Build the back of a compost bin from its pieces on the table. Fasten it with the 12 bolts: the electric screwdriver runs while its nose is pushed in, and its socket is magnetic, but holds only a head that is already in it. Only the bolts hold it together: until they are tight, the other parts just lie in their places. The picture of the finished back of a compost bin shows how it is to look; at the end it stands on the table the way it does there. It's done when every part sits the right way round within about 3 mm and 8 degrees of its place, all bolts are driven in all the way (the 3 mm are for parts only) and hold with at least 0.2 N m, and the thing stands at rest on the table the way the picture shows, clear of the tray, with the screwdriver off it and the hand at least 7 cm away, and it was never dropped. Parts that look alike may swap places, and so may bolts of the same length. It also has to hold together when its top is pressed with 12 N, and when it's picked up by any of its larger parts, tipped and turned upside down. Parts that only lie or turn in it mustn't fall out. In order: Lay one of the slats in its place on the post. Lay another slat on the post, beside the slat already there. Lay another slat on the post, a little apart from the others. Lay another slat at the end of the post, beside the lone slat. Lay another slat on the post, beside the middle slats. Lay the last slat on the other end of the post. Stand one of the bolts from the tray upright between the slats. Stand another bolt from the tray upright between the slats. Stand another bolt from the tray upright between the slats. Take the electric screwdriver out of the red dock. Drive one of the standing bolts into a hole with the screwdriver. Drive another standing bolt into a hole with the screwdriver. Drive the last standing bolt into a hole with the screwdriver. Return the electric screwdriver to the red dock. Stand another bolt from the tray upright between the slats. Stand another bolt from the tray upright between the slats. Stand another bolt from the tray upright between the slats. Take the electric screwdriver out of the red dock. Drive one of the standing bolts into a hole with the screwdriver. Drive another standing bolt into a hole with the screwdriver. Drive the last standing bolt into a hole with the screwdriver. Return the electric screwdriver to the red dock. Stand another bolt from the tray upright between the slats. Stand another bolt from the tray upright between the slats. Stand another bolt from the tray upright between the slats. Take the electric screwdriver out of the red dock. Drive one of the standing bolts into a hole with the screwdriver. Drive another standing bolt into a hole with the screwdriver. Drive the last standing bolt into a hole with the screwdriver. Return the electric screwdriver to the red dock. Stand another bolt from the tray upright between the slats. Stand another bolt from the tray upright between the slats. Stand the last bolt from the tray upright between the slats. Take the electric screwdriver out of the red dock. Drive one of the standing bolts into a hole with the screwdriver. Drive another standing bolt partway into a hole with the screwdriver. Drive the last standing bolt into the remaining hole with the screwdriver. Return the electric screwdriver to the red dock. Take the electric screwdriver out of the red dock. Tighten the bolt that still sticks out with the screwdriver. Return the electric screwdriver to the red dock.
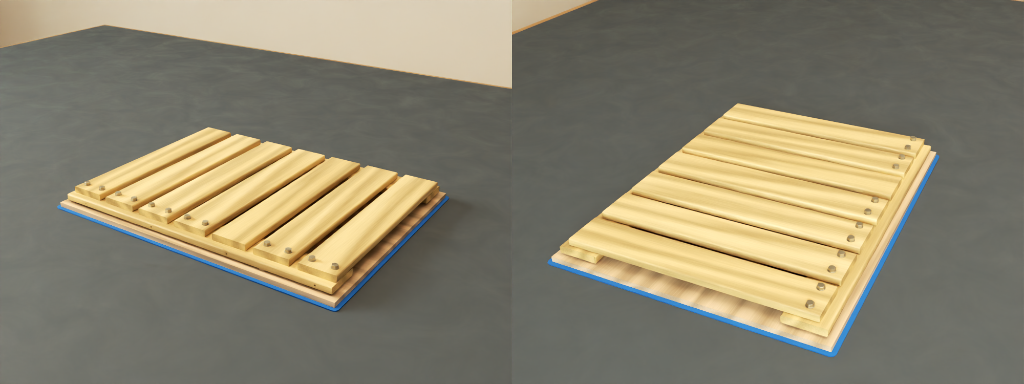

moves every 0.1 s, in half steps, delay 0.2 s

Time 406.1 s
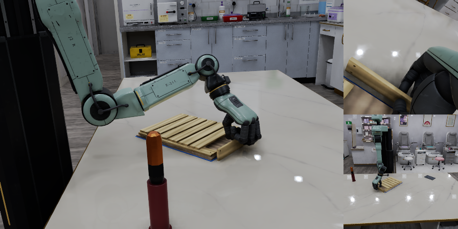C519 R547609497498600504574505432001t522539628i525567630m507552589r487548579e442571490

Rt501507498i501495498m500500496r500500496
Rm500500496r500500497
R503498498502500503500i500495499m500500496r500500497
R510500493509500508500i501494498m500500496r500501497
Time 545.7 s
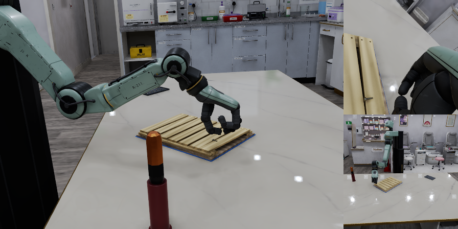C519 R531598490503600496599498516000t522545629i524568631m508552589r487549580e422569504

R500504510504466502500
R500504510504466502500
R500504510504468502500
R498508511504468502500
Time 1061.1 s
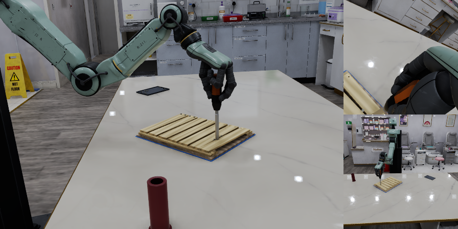C519 R529570504501600502587500451019t520536648i531571650m508576649r487552568e428559527

R490496493
R495490496
R500482497
R502476493
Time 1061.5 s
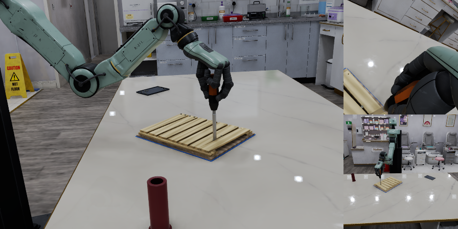C519 R527569503501600502587500451019t520536648i531571650m508576649r487552568e427559526

R499474486
R497472482
R495476484
hold
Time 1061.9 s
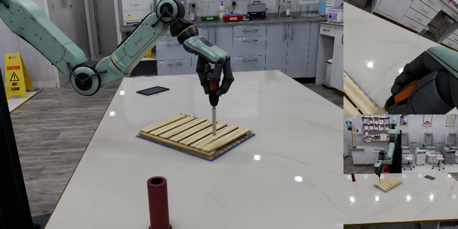C519 R527564501501600502587500452019t520536648i531571650m508576649r487552568e429557524

hold
hold
hold
hold
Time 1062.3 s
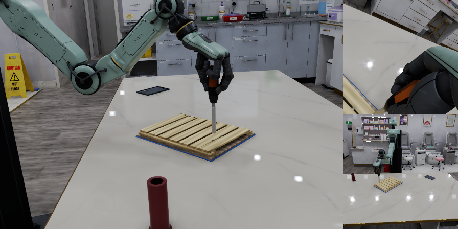C519 R526562500501600502587500452019t520536648i531571650m508576649r487552568e430556524

Ri496482493
hold
hold
hold
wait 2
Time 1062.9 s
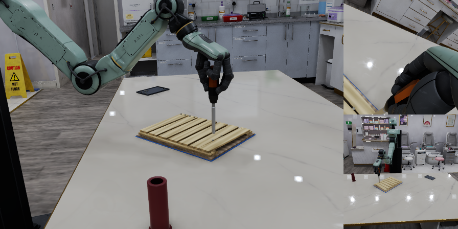C519 R526562500501600502587500451019t520536648i531572650m508576649r487552568e430557524

R500496500
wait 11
Rt504539484
hold
hold
R498502501
R498510507
R497518512
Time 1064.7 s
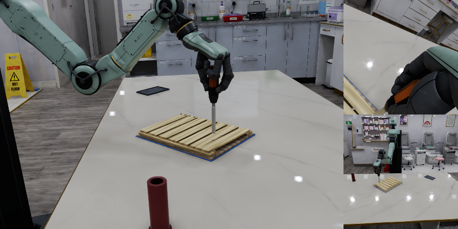C519 R526562500501600502587500451019t520536648i531572650m508576649r487552568e430557524

R498518511
R499514506
R498510501
R498506501
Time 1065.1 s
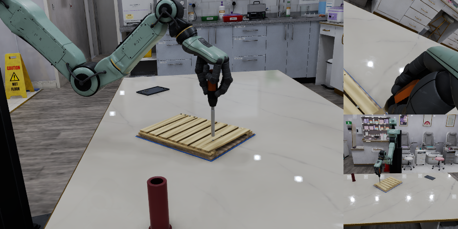C519 R526566502501600502587500452019t520536648i531572650m508576649r487552568e428559525

R498502501
hold
hold
hold
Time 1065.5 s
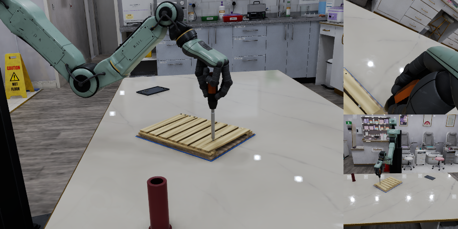C519 R526568502501600502587500451019t520536648i531572650m508576649r487552568e427559525

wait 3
Rt503539484
hold
hold
Rt503539483
hold
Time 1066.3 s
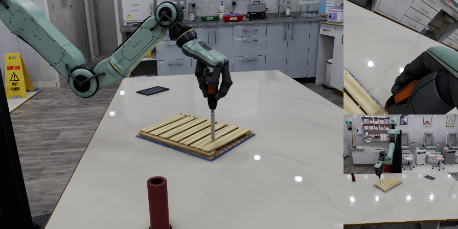C519 R526568502501600502587500451019t520536648i531572650m508576649r487552568e427559525

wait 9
Rt504539483
hold
Ri497482493
hold
hold
hold
hold
hold
hold
R500500500
R500504500e503510500
R500510500
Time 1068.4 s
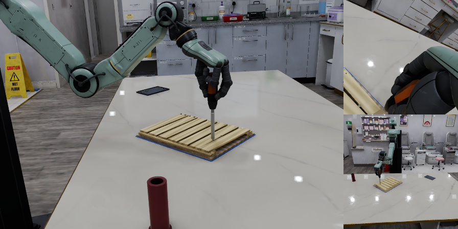C519 R526568502501600502587500451019t520536648i531572650m508576650r487552568e427559525

R500508500
hold
hold
hold
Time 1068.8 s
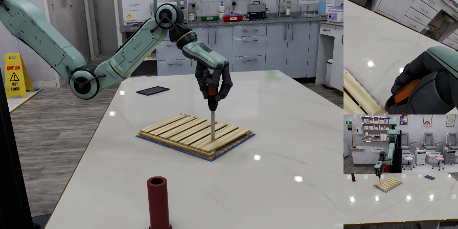C519 R526569502501600502587500452019t520536648i531572650m508576649r487552568e427561525

hold
Rm499478489
hold
hold
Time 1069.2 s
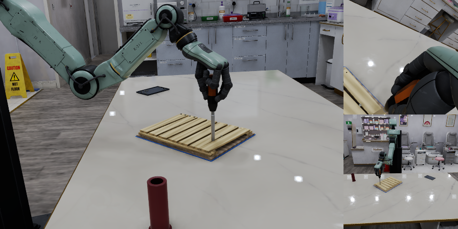C519 R526570502501600502587500452019t520536648i531572650m508576649r487552568e427561525

Rm497478490
R500502500
R500504500t505539483
R498506501
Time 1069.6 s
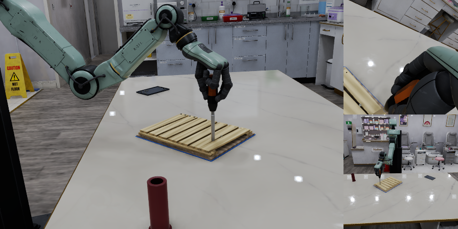C519 R526570502501600502587500451019t520536648i531571650m508576649r487552568e427561525

hold
R500506500
R502508499t504539483
R499508498
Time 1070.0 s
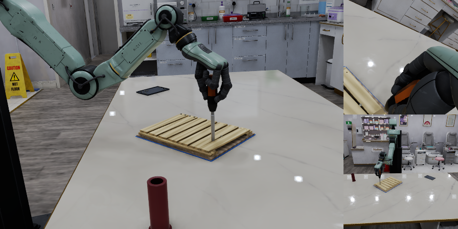C519 R526570502501600502587500452019t520536648i531572650m507576649r487552568e427561526

R499508498
R500510500
hold
hold
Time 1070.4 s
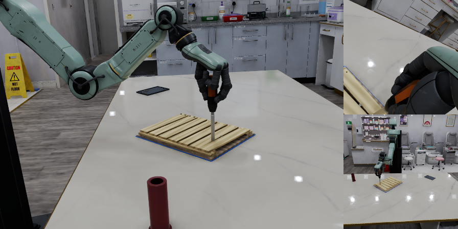C519 R526570502501600502587500452019t520536648i531572650m507576649r487552568e427561525

R502508499
hold
R503508500
R501508502
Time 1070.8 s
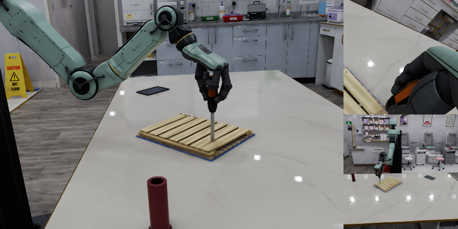C519 R526570502501600502587500452019t520536648i531572650m507576649r487552568e427561525

R498508501
R496508501
R497508500
R500508497
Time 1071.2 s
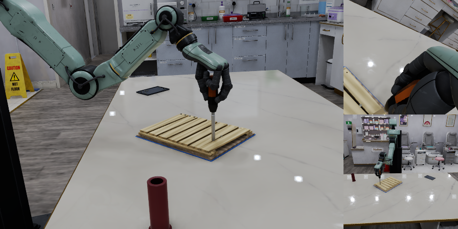C519 R526570502501600502587500452019t520536648i531572650m507576649r487552568e426561526

hold
R503508500t503538484
hold
hold
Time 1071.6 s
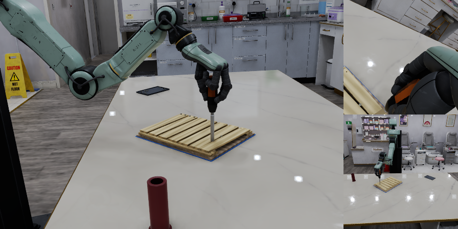C519 R526570502501600502587500452019t520536648i531572650m507576649r487552568e427561525

hold
hold
R500504500
R500498500
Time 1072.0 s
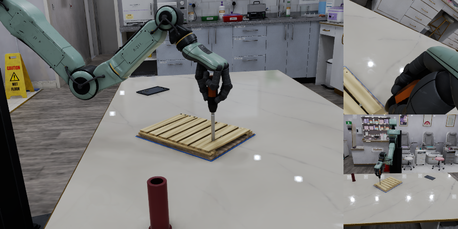C519 R526570502501600502587500452019t519536648i531571650m507576649r487552568e427561526

R502496503
R505498506
R506494508
R505486506
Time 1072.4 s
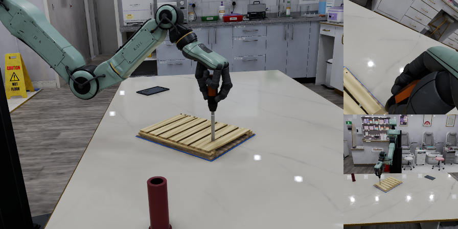C519 R526570502501600502587500452019t519536648i531572650m507576650r487552568e427561526

R504478505
R501472502
R502470496
R506474488
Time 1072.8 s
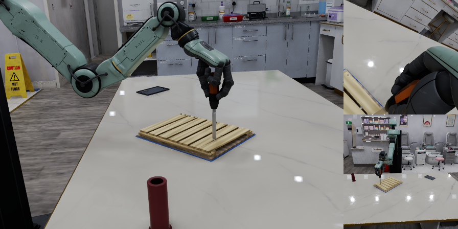C519 R527567504500600502587500451019t520536648i531572650m507576650r487552568e429559526

R505484486m500478489
R502492493
hold
hold
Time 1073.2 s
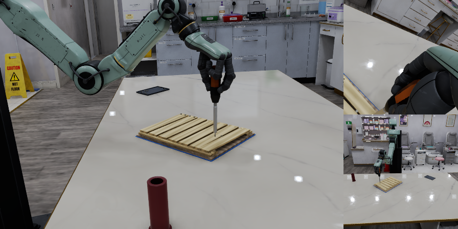C519 R528563501500600502587501452019t520536648i531572650m507576650r487552568e431557524

hold
hold
hold
hold
hold
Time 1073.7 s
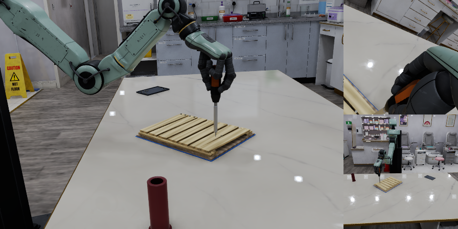C519 R528562502501600502587500451019t520536648i531572650m508576650r487552568e431557525

hold
hold
hold
hold
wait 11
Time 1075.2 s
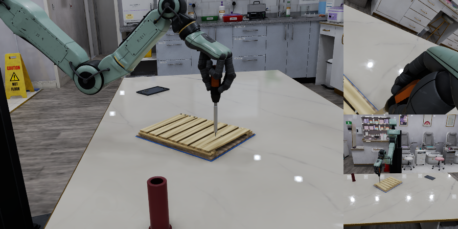C519 R528562501501600502587500451019t520536648i531572650m508576650r487552568e431557525

hold
hold
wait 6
R500498510
R499498528
